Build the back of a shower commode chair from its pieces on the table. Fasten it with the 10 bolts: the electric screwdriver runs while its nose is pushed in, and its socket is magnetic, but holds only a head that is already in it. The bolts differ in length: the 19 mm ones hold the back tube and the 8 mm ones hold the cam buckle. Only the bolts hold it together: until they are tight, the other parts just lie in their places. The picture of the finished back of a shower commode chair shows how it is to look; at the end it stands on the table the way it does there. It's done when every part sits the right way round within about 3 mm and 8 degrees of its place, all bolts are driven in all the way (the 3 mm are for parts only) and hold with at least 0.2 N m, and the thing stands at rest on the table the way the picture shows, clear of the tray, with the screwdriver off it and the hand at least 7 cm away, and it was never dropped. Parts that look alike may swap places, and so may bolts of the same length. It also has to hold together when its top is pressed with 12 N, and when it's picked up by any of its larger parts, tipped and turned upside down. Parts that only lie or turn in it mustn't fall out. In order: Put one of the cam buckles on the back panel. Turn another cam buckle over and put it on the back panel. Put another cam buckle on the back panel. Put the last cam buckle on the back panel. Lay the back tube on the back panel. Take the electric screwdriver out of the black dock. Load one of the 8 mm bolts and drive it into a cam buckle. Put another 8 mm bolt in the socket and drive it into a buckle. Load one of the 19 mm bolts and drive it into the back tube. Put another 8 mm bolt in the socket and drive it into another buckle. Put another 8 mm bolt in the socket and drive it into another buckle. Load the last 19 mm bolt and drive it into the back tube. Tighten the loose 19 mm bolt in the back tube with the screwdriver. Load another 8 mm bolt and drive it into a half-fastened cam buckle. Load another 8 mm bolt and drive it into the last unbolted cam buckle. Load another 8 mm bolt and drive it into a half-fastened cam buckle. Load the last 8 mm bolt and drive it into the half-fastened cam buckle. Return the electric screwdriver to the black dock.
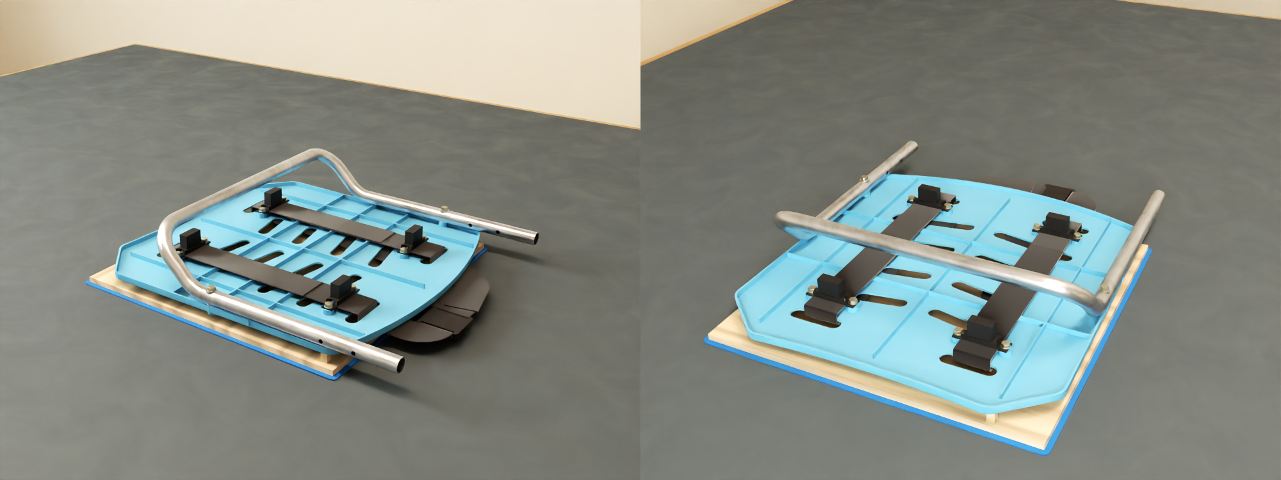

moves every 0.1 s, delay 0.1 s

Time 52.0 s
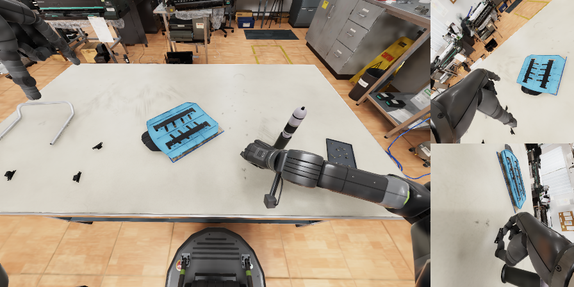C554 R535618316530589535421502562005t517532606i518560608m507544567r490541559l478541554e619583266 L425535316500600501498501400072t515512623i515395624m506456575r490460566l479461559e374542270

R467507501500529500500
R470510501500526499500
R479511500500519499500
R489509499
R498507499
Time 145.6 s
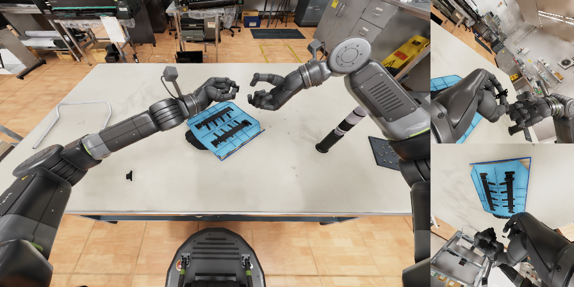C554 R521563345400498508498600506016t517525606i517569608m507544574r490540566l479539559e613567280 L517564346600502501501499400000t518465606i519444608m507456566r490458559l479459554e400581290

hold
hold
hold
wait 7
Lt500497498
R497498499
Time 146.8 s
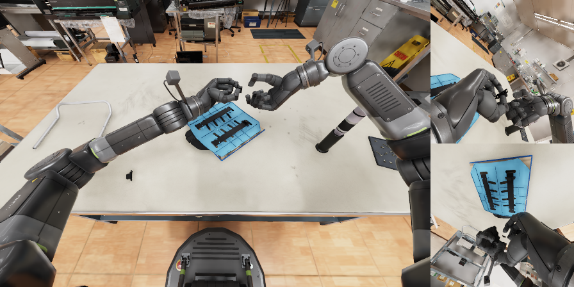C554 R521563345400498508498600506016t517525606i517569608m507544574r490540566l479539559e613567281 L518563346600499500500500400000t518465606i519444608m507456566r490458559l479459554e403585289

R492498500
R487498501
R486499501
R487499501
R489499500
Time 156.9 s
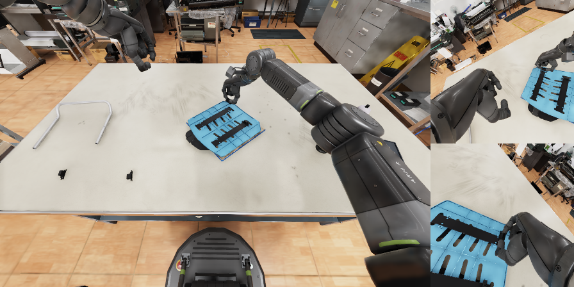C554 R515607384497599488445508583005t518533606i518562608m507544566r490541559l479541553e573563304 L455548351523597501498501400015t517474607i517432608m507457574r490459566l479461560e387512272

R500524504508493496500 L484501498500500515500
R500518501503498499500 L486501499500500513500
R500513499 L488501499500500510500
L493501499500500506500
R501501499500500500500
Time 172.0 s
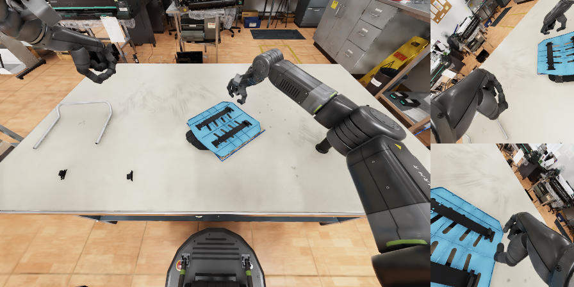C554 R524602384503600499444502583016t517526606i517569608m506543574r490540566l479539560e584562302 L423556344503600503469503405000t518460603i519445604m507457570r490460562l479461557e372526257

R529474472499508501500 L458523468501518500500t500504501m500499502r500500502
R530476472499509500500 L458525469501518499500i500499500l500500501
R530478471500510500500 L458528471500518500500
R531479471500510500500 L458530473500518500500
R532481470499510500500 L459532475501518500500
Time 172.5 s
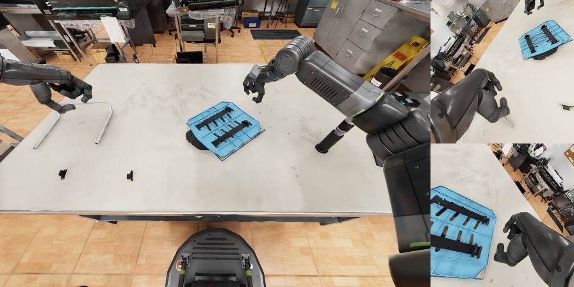C554 R538590370502600499459501591016t517526606i517569608m506543574r490540566l479539560e603558292 L400569329505600503440505420009t517470606i518436608m507456574r490460566l479461560e363545238

R534482470499510500500 L459534477501517499500
R535484470499511500500e529491475 L459536478501517499500
R535486470499511500500 L460537479501516500500
R535489469499511500500 L461538479501516500500
R535492468500511500500 L462539479500516500500
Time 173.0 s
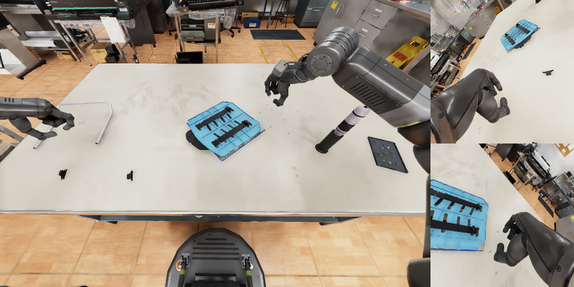C554 R552583358502600499473502596016t517526606i517569608m506543574r490540566l479539560e614555282 L382584320507600504422508438009t517470606i518436608m507456574r490460566l479461560e362551231

R535495467500512500500 L463540480501515500500
R534497468499511500500 L464541481501515500500
R532498469499511500500 L464542482501515500500
R528500472499509500500 L467539484501513500500
R524500476500508500500 L478532489501509501500
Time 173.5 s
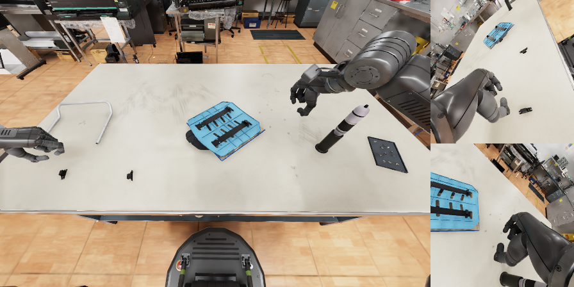C554 R568581343501600498492502600016t517526606i517569608m506543574r490540566l479539560e626554267 L364604311509600503409509459009t517470606i518436608m507456574r490460566l479461560e362552231

R520500481500507500500 L490523494500505501500
R513500488 L498511498
hold
hold
hold
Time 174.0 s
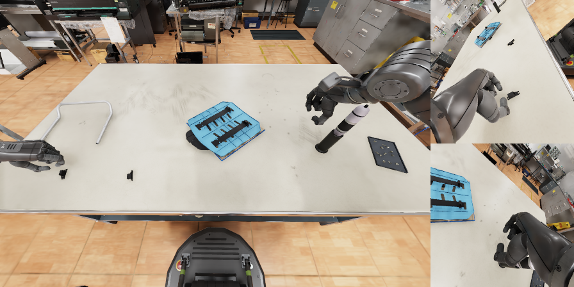C554 R575581335501600498501502600016t517526606i517569608m506543574r490540566l479539560e630553258 L358614308509600503406509467009t517470606i518436608m507456574r490460566l479461560e362551236

hold
hold
hold
hold
hold
L501499499
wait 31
L501498500
L501493499500499500500
L501487499500496501500
L501483499499487502500
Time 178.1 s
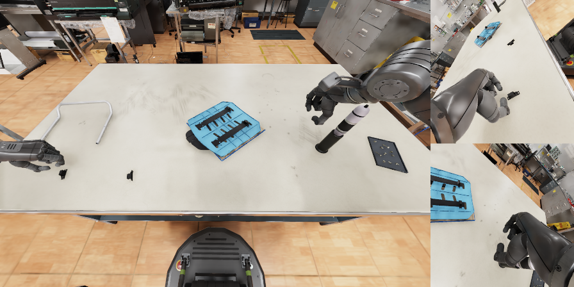C554 R575581335501600498501502600016t517526606i517569608m506543574r490540566l479539560e630553259 L358614308509600502406509466009t517470606i518436608m507456574r490460566l479461560e362551235

L501483498498477503500
L501488498497470504500
L502494498496467505500
L502499499496466505500
L502500499497465505500e504511472
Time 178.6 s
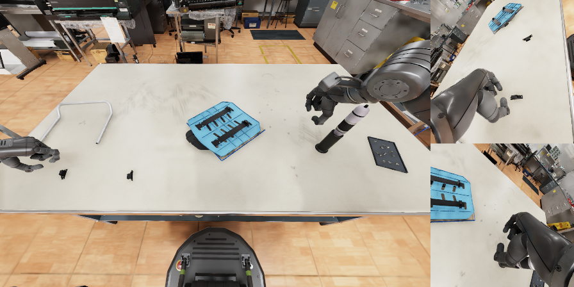C554 R575581335501600498501502600016t517526606i517569608m506543574r490540566l479539560e630553259 L358608308503600500424502435009t517470606i518436608m507456574r490460566l479461560e362555223

L502500498497465505500
L502500499497465505500
L502501499496465505500
L502501499496465505500
L502501499496465506500e501499496
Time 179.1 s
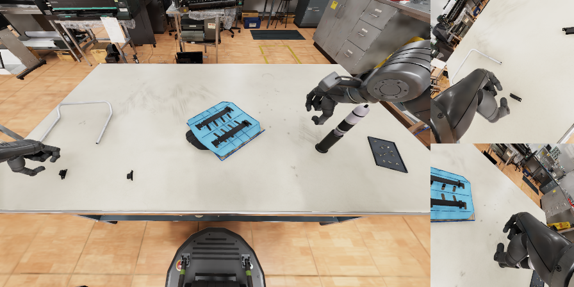C554 R575581335501600498501502600016t517526606i517569608m506543574r490540566l479539560e630553259 L359609307496600494471493405009t517470606i518436608m507456574r490460566l479461560e363557213

Re500497499 L501501500496465506500
L501501500496465505500e499498507
R501498500e500495498 L501500500497465505500
L501503498496465505500e497499516
R501497500500500501500 L501500500497465506500
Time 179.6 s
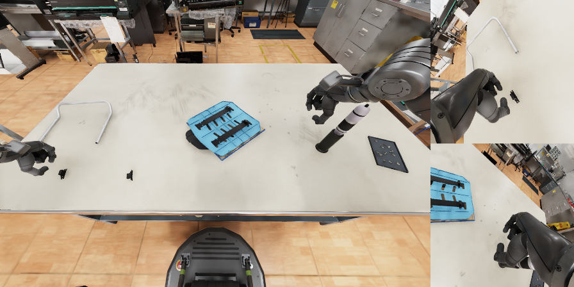C554 R575581335501600498501502600016t517526606i517569608m506543574r490540566l479539560e630553258 L360610306494598483533486407009t517470606i518436608m507456574r490460566l479461560e363554215

L500503499496465505500
L500501500496465505500
L501501500496465505500
L501502499496465506500
L500501499496465506500
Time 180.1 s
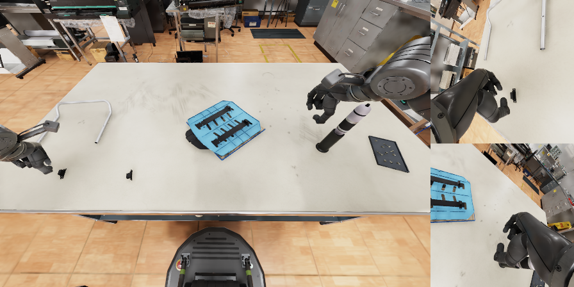C554 R575580335501600498501502600016t517526606i517569608m506543574r490540566l479539560e630553258 L360610306498597475579486440009t517470606i518436608m507456574r490460566l479461560e362552228

L500502498495465505500
L500502499496465505500e504492536
L500503499496466505500
L500502498496466505500
R500501499 L500503497496466505500
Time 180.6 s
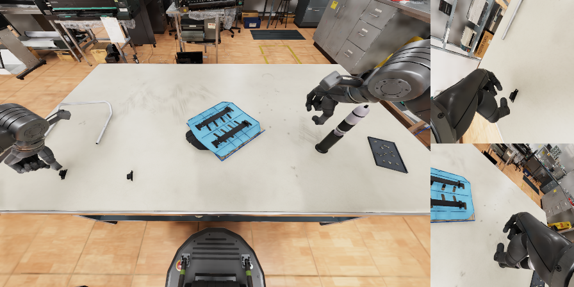C554 R575581336501600498501502600016t517526606i517569608m506543574r490540566l479539560e630553258 L360613306505595470599491488009t517470606i518436608m507456574r490460566l479461560e363551242

L500501499496470505500e506497526
L500501499497477504500
L500499500498486502500
hold
hold
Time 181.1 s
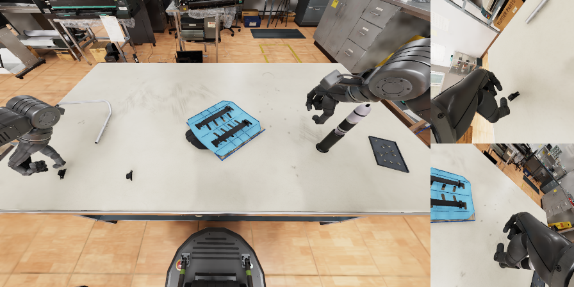C554 R575581335501600498501502600016t517526606i517569608m506543574r490540566l479539560e630553258 L360613305513594468595498531009t517470606i518436608m507456574r490460566l479461560e365549252

hold
hold
hold
hold
hold
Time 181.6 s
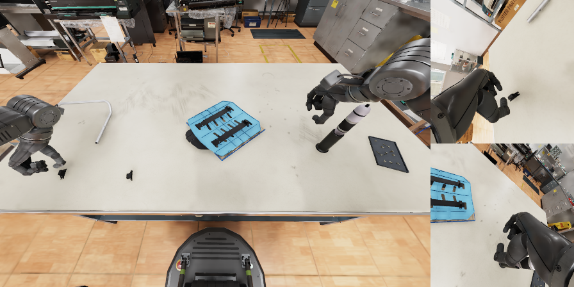C554 R575581335501600498501502600016t517526606i517569608m506543574r490540566l479539560e630553258 L360613306513594468595498532009t517470606i518436608m507456574r490460566l479461560e366549252

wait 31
L501501498505500504500
L502506497512500509500
L504510496518500513500
L504512497521500514500
L503512498517500512500
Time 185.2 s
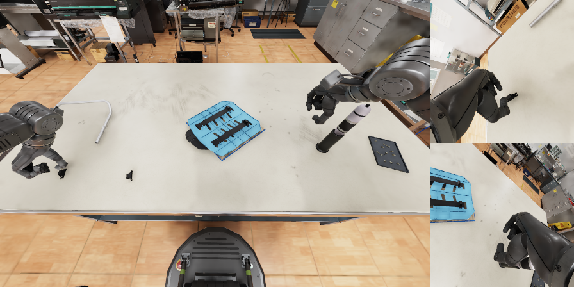C554 R575581335501600498501502600016t517526606i517569608m506543574r490540566l479539560e630553258 L360616305504598480595503532009t517470606i518436608m507456574r490460566l479461560e364550248

L502513498511500508500
L501510499506500504500
L500507498i500501500
L500503499t500495500i500505500
L500501499
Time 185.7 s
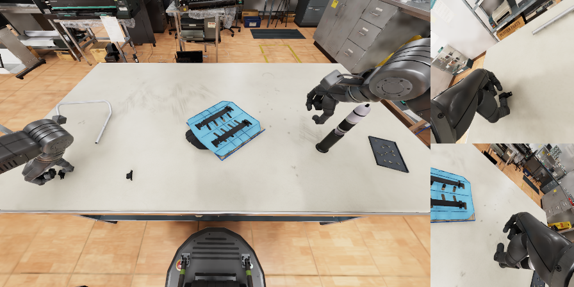C554 R575581335501600498501502600016t517526606i517569608m506543574r490540566l479539560e630553258 L360621305492600498594509533009t517470606i518436608m507456574r490460566l479461560e363551244

Li501505500
Li501505500
Lt500499500i501505500
Lt500498500i500505500
Lt500502499i500501499
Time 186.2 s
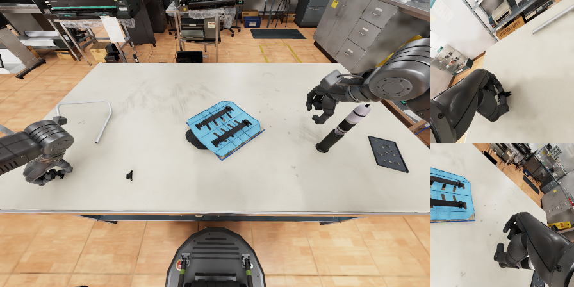C554 R575581335501600498501502600016t517526606i517569608m506543574r490540566l479539560e630553258 L360622305492600498594508533000t517465607i519444608m507456574r490460566l479461560e363551244

Lt500499498i500502498m500500499r500500499l500500499
Lm500500497r500500497l500500497
Lt501497499
Li501503499m500500497r500500497l500500497
Lm500500497r500500497
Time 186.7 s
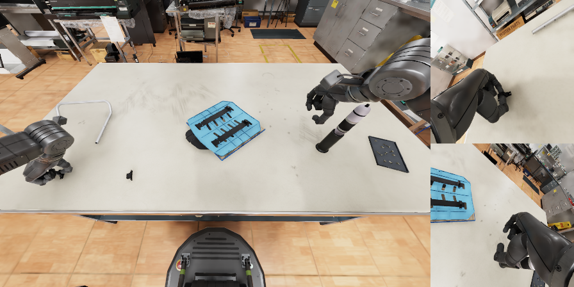C554 R575581335501600498501502600016t517526606i517569608m506543574r490540566l479539560e630553258 L360622305492600498594508533000t518465606i519445607m507456572r490460563l479461557e363551244

L500497499t500497499m500500497r500500497l500499498
L500495499m500500497r500499498
L500491499m500500497l500499498
L501487499i500503499r499499499
L501485500
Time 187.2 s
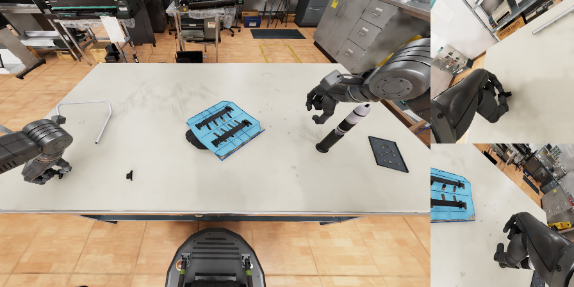C554 R575581335501600498501502600016t517526606i517569608m506543574r490540566l479539560e630553258 L360620305492600498594508533000t518465606i519446608m507456567r490459560l478460554e363551243

L501486500
L501489499
L501494499
hold
hold
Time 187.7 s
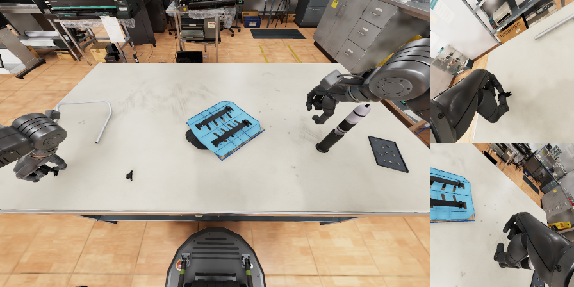C554 R575581335501600498501502600016t517526606i517569608m506543574r490540566l479539560e630553258 L360615305492600498594508533000t517465606i519446608m507456566r490459559l478459553e363551242

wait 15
L501498500500501500500
L507495507500505500500
L515490517500511500500
L526485529500519500500
L533480537500524500500
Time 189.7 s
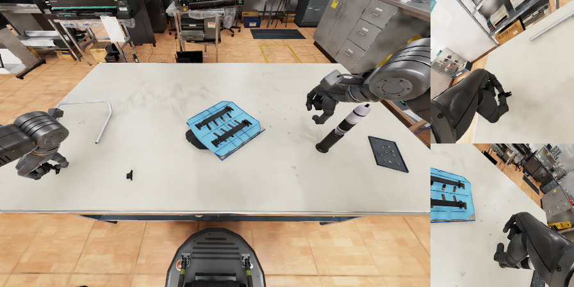C554 R575581335501600498501502600016t517526606i517569608m506543574r490540566l479539560e630553258 L364613309492600498597508524000t517465606i519446608m507456566r490459559l478459553e364550246

L537478541500527500500e507490526
L538478543500528500500
L540480542501530500500
L542481541501531500500
L545482539501532500500
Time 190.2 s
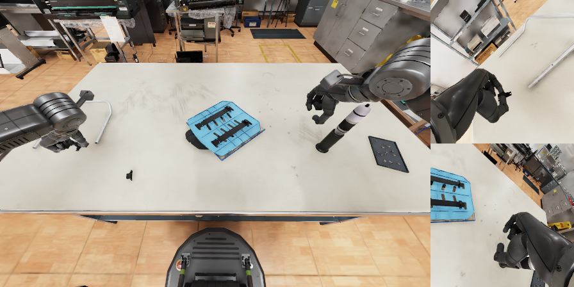C554 R575581335501600498501502600016t517526606i517569608m506543574r490540566l479539560e630553258 L379605327492600501598508484000t517465606i519446608m507456566r490459559l478459553e367547256

L547484537501532500500
L550487533500533500500e511491521
L551489530500534500500
L553490526501535500500
L555493523501535499500
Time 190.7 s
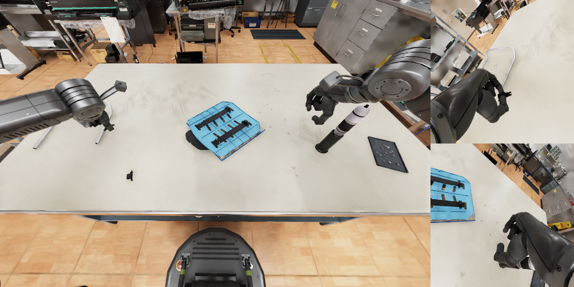C554 R575581335501600498501502600016t517526606i517569608m506543574r490540566l479539560e630553258 L402599344493600505577509437000t517465606i519446608m507456566r490459559l478459553e372544266

L557495519501535499500e510495516
L559496516500536499500
L560498511500536500500
L560499508500535499500
L560503506500535499500e514499518
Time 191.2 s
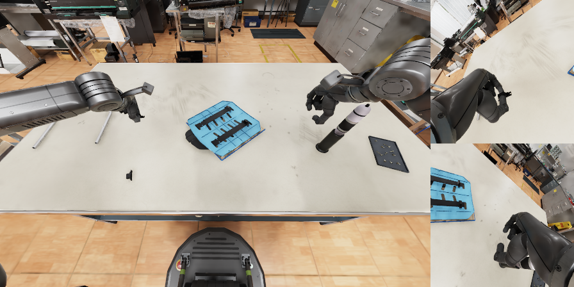C554 R575581335500600498501502600016t517526606i517569608m506543574r490540566l479539560e630553258 L429596353497600508529508405000t517465606i519446608m507456566r490459559l478459553e377541274

L560506506500535499500
L559509507501535499500
L558512509500535499500e522504524
L557515511500535499500
L557516512500535499500
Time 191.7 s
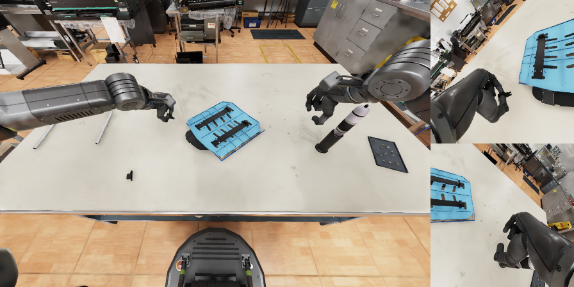C554 R575581335500600498501502600016t517526606i517569608m506543574r490540566l479539560e630553258 L457600356502600508473508404000t517465606i519446608m507456566r490459559l478459553e385543284

L556518512500534499500
L552517513500532499500e537512528
L538519510500524499500
L523521506501515499500
L508519501
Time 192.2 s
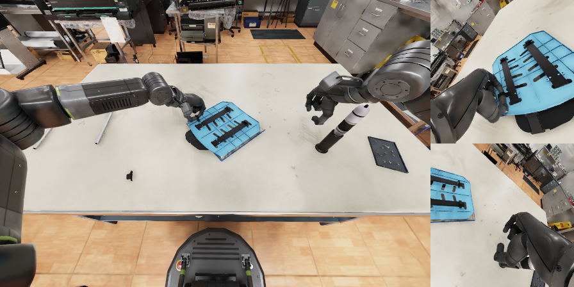C554 R575581335500600498501502600016t517526606i517569608m506543574r490540566l479539560e630553258 L482609362506600505427508432000t517465606i519446608m507456566r490459559l478459553e402548298

L502515499500502499500
L499508499
hold
L499500500t501497499
hold
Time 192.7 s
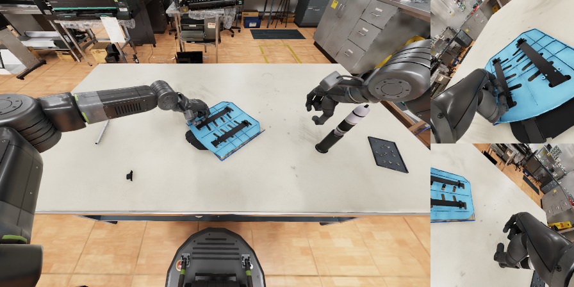C554 R575581335500600498501502600016t517526606i517569608m506543574r490540566l479539560e630553258 L484615363507600505425509435000t517465606i519446608m507456566r490459559l478459553e403551298

hold
hold
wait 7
L499501499
L499503498
L499503498
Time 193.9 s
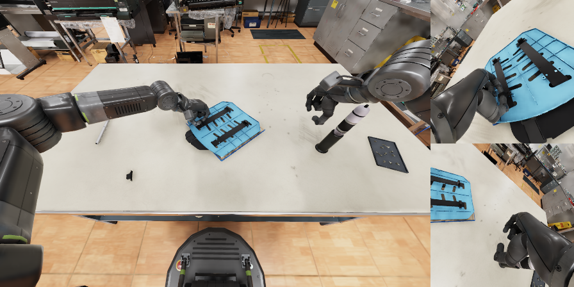C554 R575581335500600498501502600016t517526606i517569608m506543574r490540566l479539560e630553258 L484615363507600505425509435000t518465606i519446608m507456566r490459559l478459553e403552298

L499502498t500497499
L499500500
L499500500500500501500
hold
L499499499
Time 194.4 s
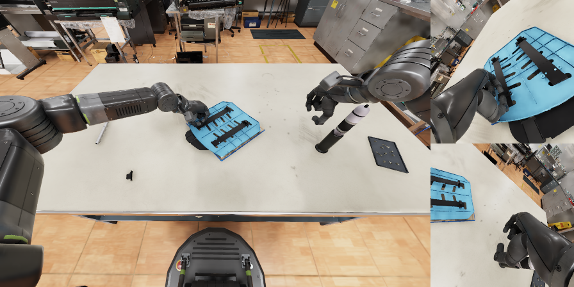C554 R575581335500600498501502600016t517526606i517569608m506543574r490540566l479539560e630553258 L483616363507600505425508435000t518465606i519446608m507456566r490459559l478459553e403552299

L498499498
L498499497
L499499497
L501499498
hold
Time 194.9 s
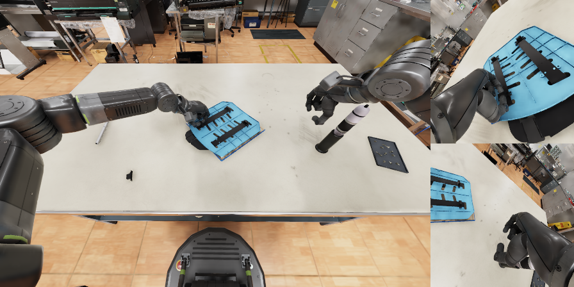C554 R575581335500600498501502600016t517526606i517569608m506543574r490540566l479539560e630553258 L483617362506600505425508435000t518465606i519446608m507456566r490459559l478459553e403552298

L501499499
L500499500
L500499501
hold
L499500501
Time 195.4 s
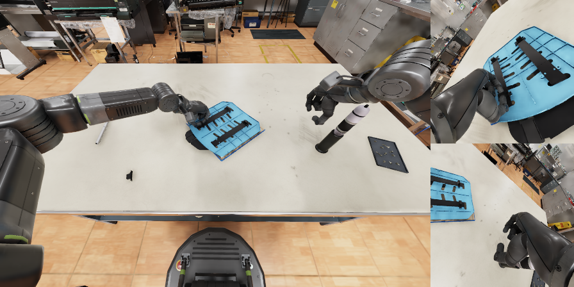C554 R575581335500600498501502600016t517526606i517569608m506543574r490540566l479539560e630553258 L484617363506600505425508435000t518465606i519446608m507456566r490459559l478459553e403552299

L498500499
hold
L499499498
hold
hold
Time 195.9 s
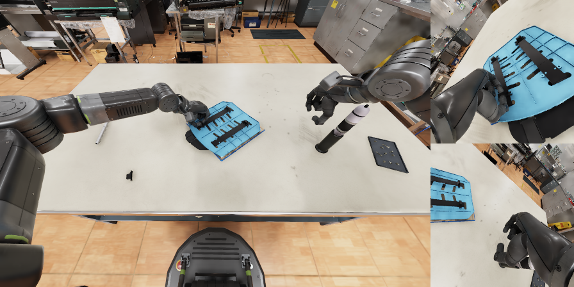C554 R575581335500600498501502600016t517526606i517569608m506543574r490540566l479539560e630553258 L484617363506600505425508435000t518465606i519446608m507456566r490459559l478459553e403552299

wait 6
L499498500
L498498500
L498498499
L498499497
L500499497
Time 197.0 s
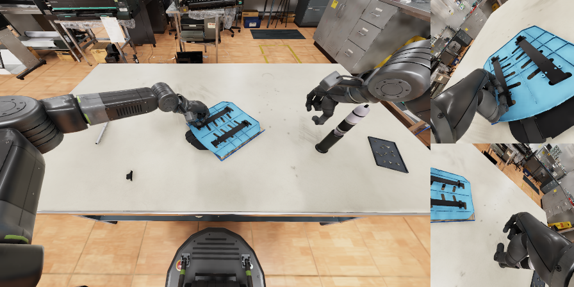C554 R575581335500600498501502600016t517526606i517569608m506543574r490540566l479539560e630553258 L483617363506600505425508435000t518465606i519446608m507456566r490459559l478459553e403552298

hold
L501500498
L501500499e502497502
L502500500
L501500501
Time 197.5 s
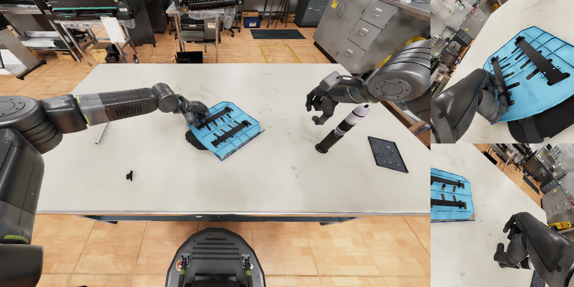C554 R575581335500600498501502600016t517526606i517569608m506543574r490540566l479539560e630553258 L484616362506600505425508435000t517465606i519446608m507456566r490459559l478459553e403551299

L499500501
hold
L497499500
L498499499
hold
